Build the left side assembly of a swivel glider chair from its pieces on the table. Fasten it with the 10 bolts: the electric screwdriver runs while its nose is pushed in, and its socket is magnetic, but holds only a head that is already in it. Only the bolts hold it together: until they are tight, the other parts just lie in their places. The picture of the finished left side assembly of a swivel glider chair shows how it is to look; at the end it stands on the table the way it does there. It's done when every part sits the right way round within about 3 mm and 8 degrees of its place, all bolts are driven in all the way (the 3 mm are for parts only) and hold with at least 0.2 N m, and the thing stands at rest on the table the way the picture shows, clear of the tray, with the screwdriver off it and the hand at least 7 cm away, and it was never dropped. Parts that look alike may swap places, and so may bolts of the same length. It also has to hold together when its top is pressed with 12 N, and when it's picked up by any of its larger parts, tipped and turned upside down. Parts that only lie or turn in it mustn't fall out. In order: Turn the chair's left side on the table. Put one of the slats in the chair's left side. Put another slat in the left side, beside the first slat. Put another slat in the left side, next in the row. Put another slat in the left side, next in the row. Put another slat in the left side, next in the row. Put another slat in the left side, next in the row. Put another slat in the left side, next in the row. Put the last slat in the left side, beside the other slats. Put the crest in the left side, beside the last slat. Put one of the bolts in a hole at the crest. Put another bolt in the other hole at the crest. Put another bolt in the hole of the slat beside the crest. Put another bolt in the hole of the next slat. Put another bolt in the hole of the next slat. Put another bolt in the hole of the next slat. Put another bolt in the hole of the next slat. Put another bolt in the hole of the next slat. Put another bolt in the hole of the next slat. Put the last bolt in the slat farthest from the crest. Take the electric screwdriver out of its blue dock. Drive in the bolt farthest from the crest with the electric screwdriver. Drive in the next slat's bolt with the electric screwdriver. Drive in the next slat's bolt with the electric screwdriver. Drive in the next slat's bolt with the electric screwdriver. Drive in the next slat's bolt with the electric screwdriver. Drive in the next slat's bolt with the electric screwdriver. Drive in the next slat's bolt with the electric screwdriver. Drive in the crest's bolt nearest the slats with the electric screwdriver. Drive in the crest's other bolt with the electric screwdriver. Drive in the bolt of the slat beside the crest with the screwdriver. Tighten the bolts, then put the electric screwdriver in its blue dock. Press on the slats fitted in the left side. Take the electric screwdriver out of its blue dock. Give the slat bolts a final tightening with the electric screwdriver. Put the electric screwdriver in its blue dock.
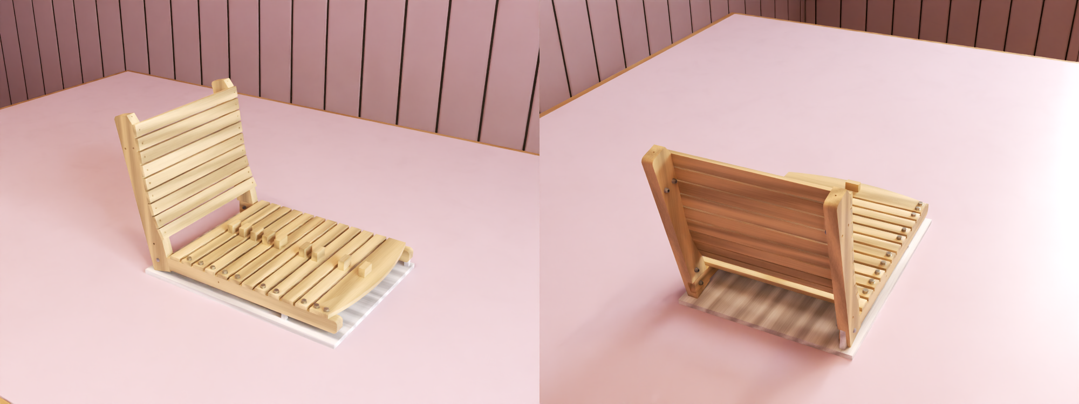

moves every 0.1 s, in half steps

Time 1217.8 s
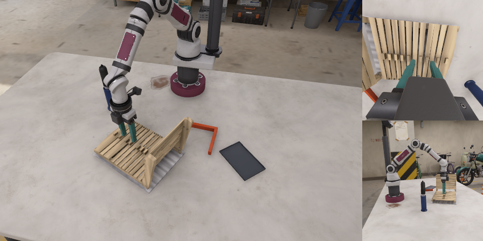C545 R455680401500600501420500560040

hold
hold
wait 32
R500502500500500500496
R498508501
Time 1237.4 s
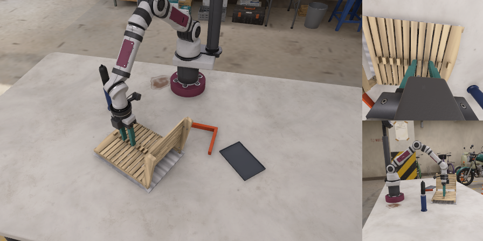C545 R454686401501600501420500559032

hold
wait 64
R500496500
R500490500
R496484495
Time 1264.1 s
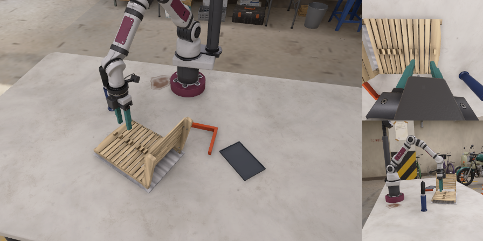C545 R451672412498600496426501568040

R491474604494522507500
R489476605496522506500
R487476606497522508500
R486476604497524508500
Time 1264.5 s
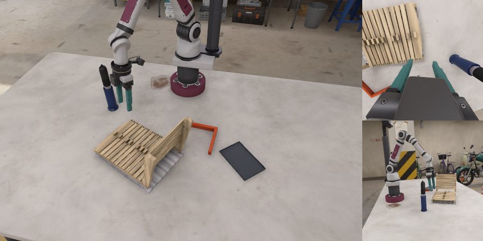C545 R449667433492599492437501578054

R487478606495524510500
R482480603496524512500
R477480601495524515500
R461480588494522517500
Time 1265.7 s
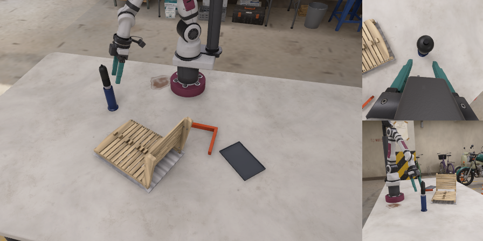C545 R436659464470594487460500592054

hold
hold
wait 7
R496502500500500500492
R488504496
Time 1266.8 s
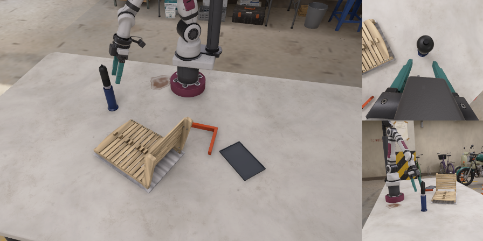C545 R435660464470594487460500592054

R477504492
R465504486
R459504483
R464502484
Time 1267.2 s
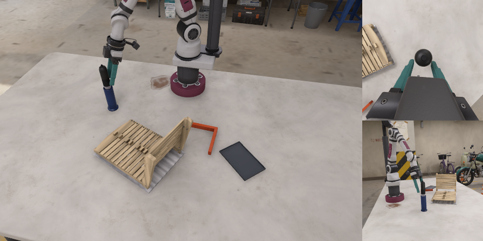C545 R429661462470595487460500592046

R472500487
R479498491
R487498494
R494500496
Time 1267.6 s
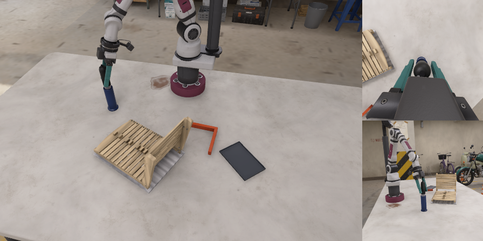C545 R425661460470595487460500592046

hold
R500500500
hold
R500500500500500500460
R500500500500500500460
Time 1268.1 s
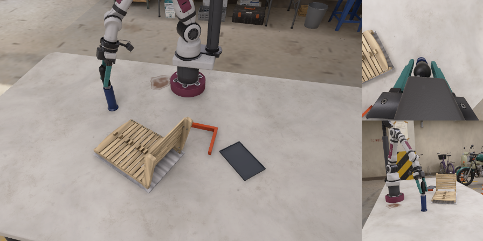C545 R424661459470594487460500592046

R500500500500500500460
R500500500500500500467
hold
hold
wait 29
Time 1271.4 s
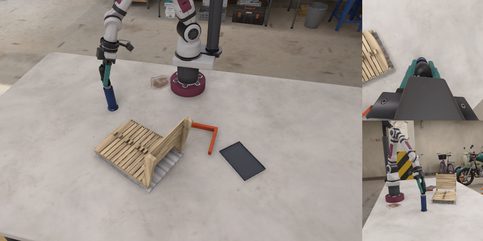C545 R424661459470594487460500592031

R499490503
R499478503
R498458501
R501440497
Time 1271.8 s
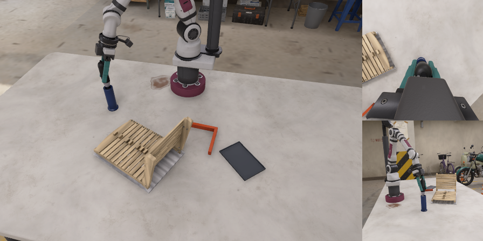C545 R424655460470594487460500592031

R500426496
R499422496
R497422499
R499422503
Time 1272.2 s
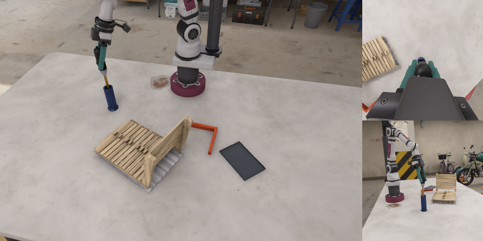C545 R424639459470594487460500592031

R508424493497496499500
R520432479497494497500
R539452457494490496500
R557476437494484496500
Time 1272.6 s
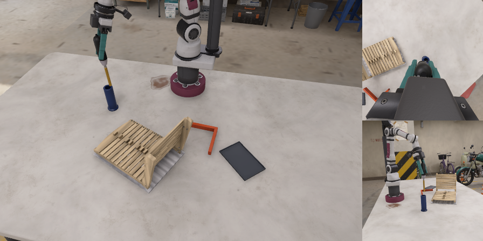C545 R430627454472595483456503590031

R568500427497476497500
R572516421499472498500
R574528420500470500500
R574534420500470500500
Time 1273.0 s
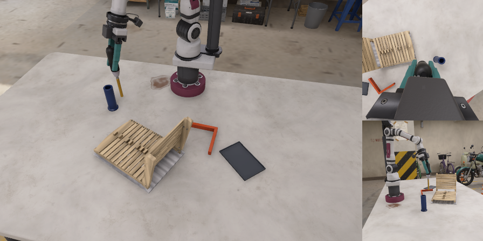C545 R444631438475595479440502580031

R575536422500470500500
R576538424500470500500
R570542430500470500500
R564546437498472501500
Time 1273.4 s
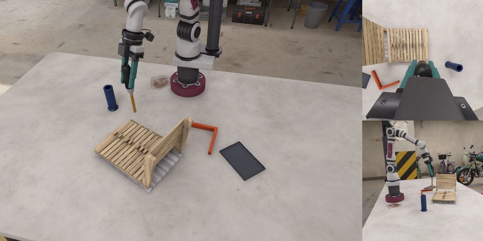C545 R458640423479595476425500566031

R549548453498478501500
R533548470498486501500
R518538485500494500500
R506526493
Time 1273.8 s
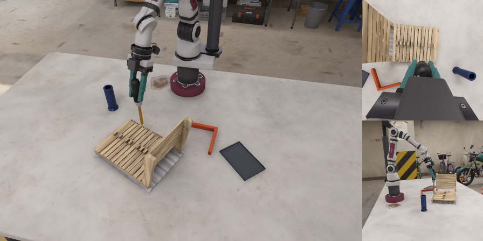C545 R463648418480594474420499560031

R502514499
hold
hold
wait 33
R503502501
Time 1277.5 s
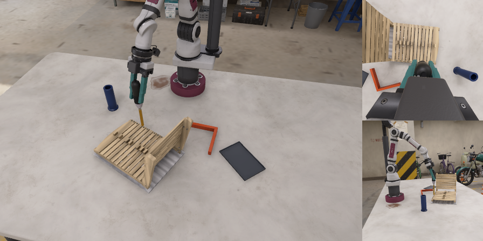C545 R463650418480594474420500560031

R506506504
R506506504
R503504501
R500504500
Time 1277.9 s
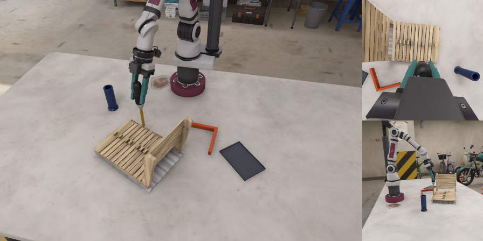C545 R464651418480594474420500560031

R500508500
R500510500
R500510500
R500506500
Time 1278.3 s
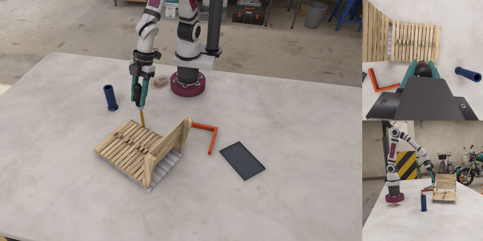C545 R464653418480594474420500560031

R500504500
R501506502
hold
R500506500
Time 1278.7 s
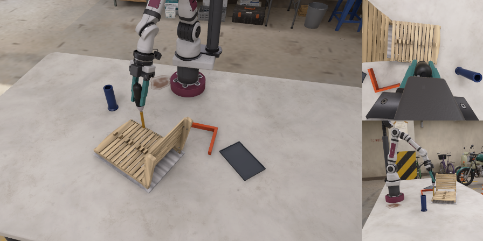C545 R464653418480594473420500560031

R500506500
hold
R501506502
R500508500
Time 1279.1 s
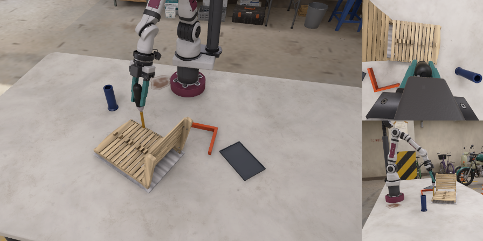C545 R464654418480594473419500559031

hold
hold
hold
hold
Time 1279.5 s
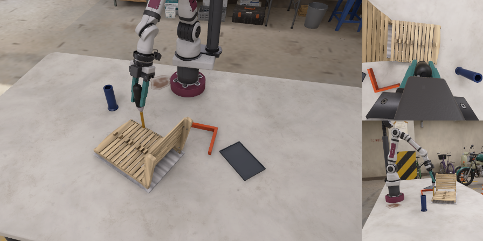C545 R464654418480594474420499560031

hold
hold
R500504500
R495498493501500497500
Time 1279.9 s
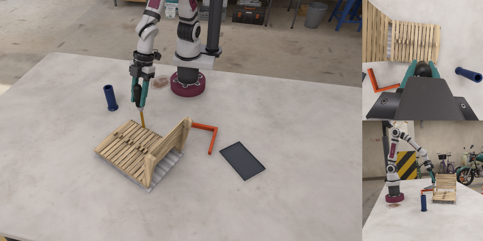C545 R464654418480594474420499559031

R488494485507500495500
R481500473513500491500
R476504464518500486500
R474506461521500483500
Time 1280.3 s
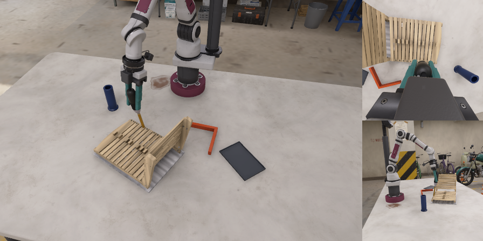C545 R460654413490599489420499560031

R475508463521500481500
R482510470517500483500
R488510481512500487500
R495502491508500493500
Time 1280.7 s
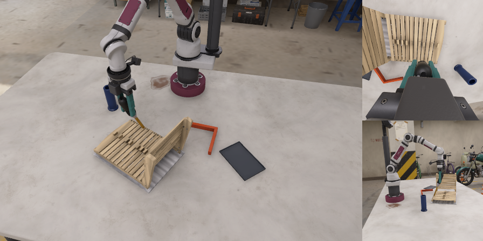C545 R457656408502600503420500559031

R497496497
R497486499
R500480500497500503500
R506478504494500507500
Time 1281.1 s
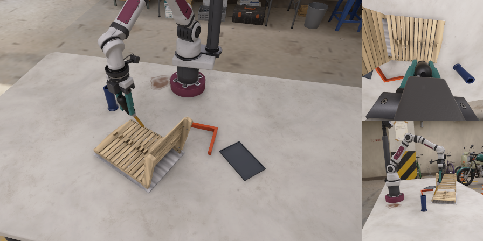C545 R457653408501600502420500560031

R512480508487500509500
R523480515480500514500
R531482520475500518500
R535488523472500522500
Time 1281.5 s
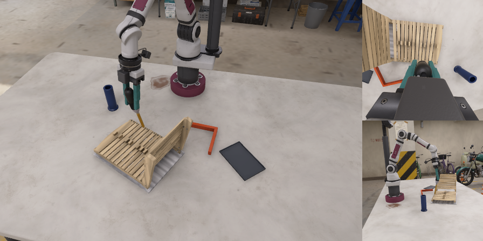C545 R462650411489598486420500560031

R535496523473500519500
R527502520480500514500
R520504512488500509500
R510504505495500504500
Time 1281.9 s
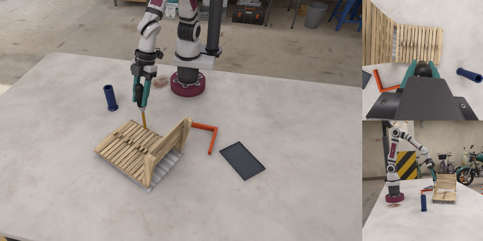C545 R467650414480594473420499560031

hold
R500498500
hold
hold
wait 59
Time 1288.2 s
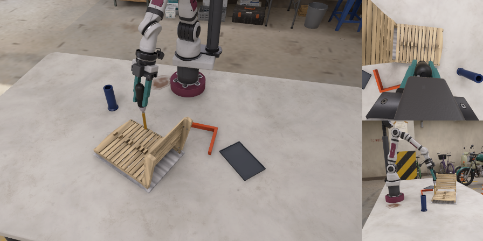C545 R467650414480594473420500559031

R505500507
R507502512
R506502510
hold
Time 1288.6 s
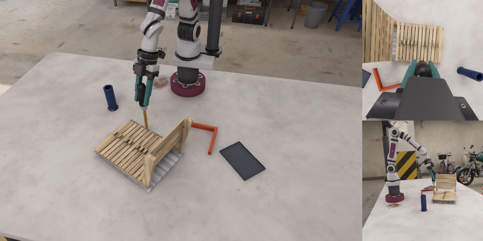C545 R468651416480594473420500559031

R501502502
R500506500
R500508500
R500506500
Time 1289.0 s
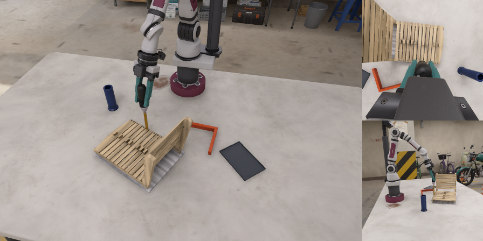C545 R468652416480594473420500559031

R500506500
R501506502
hold
R500506500
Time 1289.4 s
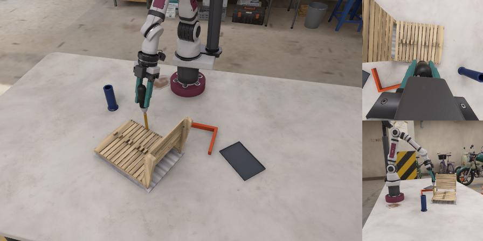C545 R468653416480594473420500559031

hold
R500504500
R501506502
hold
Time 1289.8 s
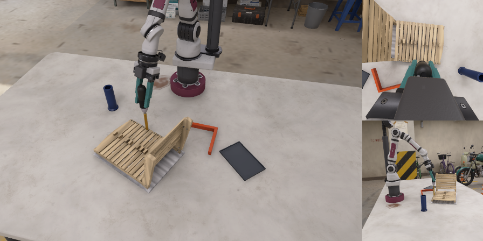C545 R468654416480594473420500559031

hold
R500504500
hold
hold
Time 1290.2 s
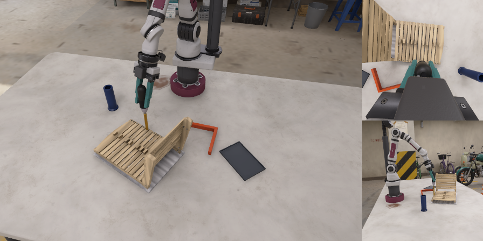C545 R468653416480594473420500559031

hold
hold
hold
R499504498
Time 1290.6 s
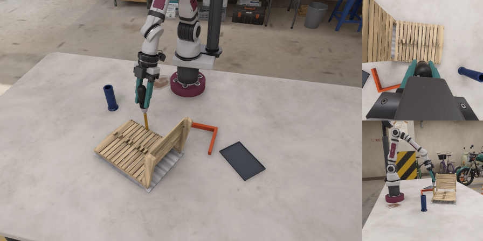C545 R468653416480594473420500559031

R495500493502500499500
R488496485505500496500
R479498474512500491500
R473502463518500486500
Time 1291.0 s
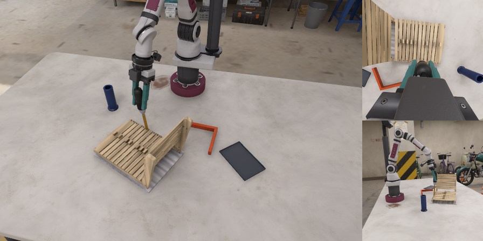C545 R466653413486597483420499559031

R472506460521500483500
R473508463523500481500
R478510472520500484500
R486510482513500489500
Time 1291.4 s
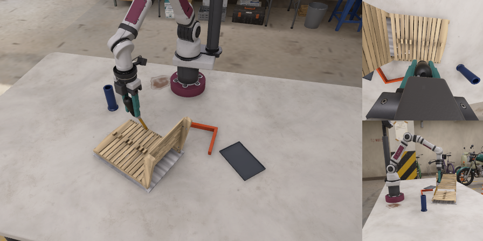C545 R461655406500600502419499559031

R494502490507500495500
R499494496
R499486498
R501476502496500501500
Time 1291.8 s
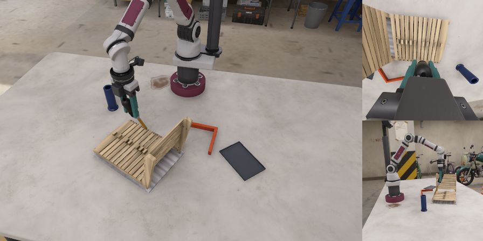C545 R460654406501600503419499559031

R505462507491500505500
R508458510488500507500
R507472506493500505500
hold
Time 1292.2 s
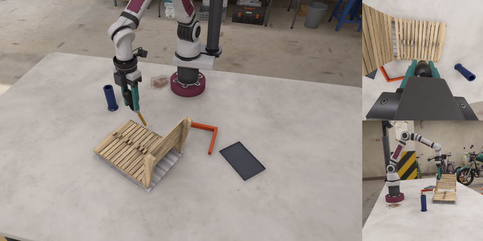C545 R461648407497600497419500559031

hold
hold
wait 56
R499498503
R495490508498504501500
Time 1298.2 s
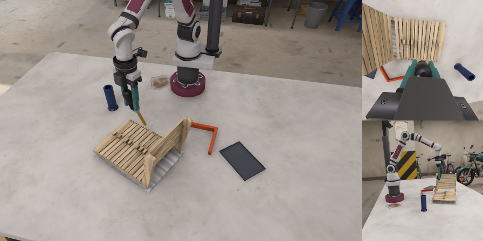C545 R461648407498600497420500559031

R489482515496506501500
R476470533494512500500
R462460551494518500500
R450458566492522501500
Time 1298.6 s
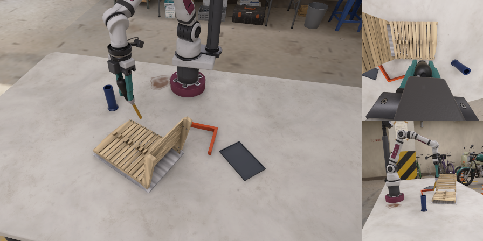C545 R456641415497600492426503567031

R447460574493524503500
R444462577493524505500
R443464580493524505500
R442466582491524505500
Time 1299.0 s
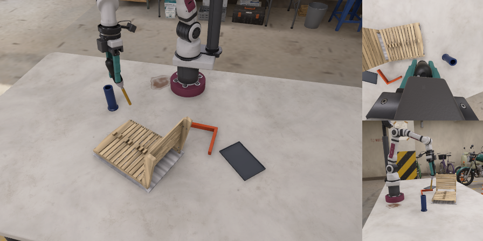C545 R444634431493599486438506578031

R442468584491526505500
R444468582492526507500
R443470580495524508500
R441474581499522513500
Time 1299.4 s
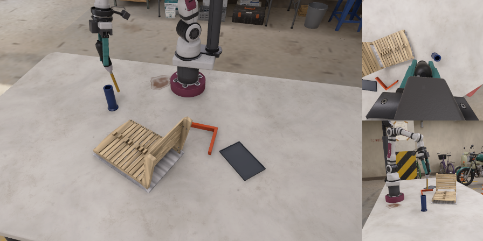C545 R433628447485597482452509587031

R442482578501520519500
R453498563505516519500
R465512543507510519500
R481518522
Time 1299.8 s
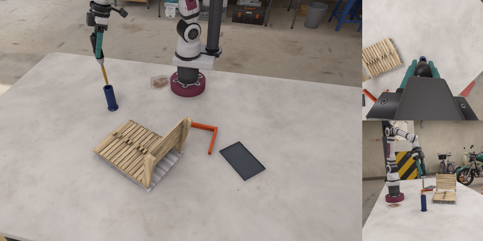C545 R424628459471595486459501591031

R491516510502502506500
R499510503
hold
hold
hold
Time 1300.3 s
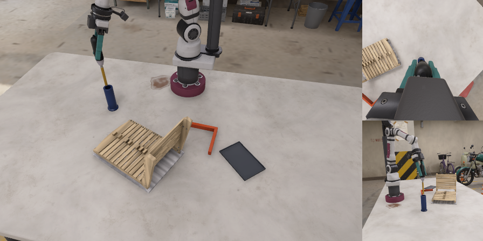C545 R424630459470595487460500592031

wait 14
R500504500
R500514500
R503532501502500499500
R503552501
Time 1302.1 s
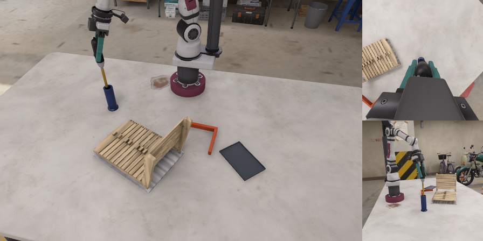C545 R424634459470595487460500592031

R503566501
R502574499499500498500
R502576499
R502576499
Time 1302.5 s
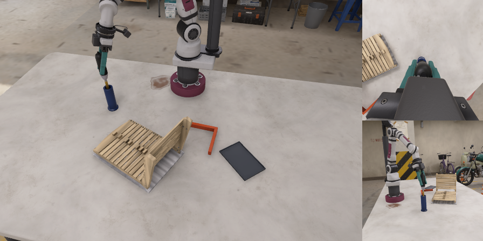C545 R424649459471595487460500592031

R500562500
R500544500
R502528499
R502516499
